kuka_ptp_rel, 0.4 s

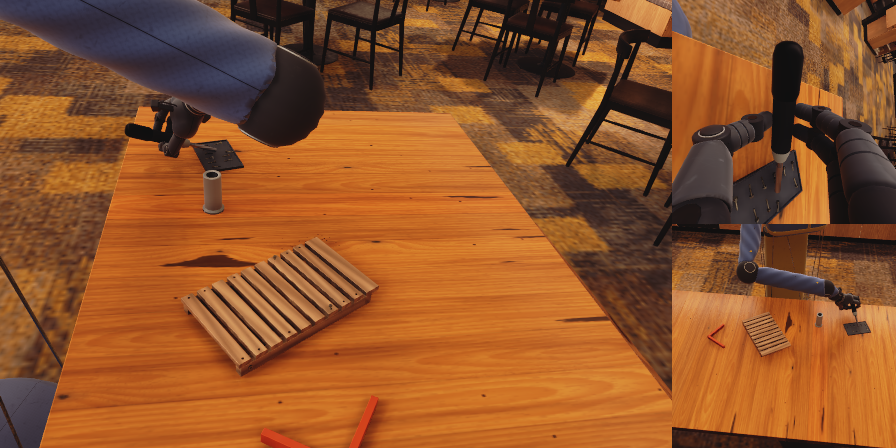R joints 62 20 -97 97 -41 2 78, 563 240 74, -24 66 -71, 29 74 60, 23, tips 0 -24 176, 15 21 177, -15 21 178. Torso joints 855. Base. Camera 275 -962 708, 46 67 -58, 86 -50 10

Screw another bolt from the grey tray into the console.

PTP_REL {A1 -0.37, A2 -0.26, A3 0.71, A4 -0.17, A5 0.48, A6 -1.89, A7 1.76}
GRIP(8.0)
